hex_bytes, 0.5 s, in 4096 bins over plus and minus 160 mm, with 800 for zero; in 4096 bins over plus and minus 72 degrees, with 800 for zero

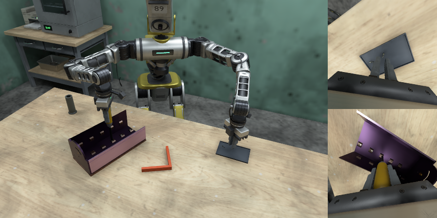R -250 658 868, 0 100 0, -4 0 -100, 31. L 328 787 831, 0 100 0, 45 0 -89, 13. Base. Camera 824, 0 58 82, 100 -1 0

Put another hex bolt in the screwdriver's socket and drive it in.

8017FE80C800800800FFF800800800800800800E1A800800800
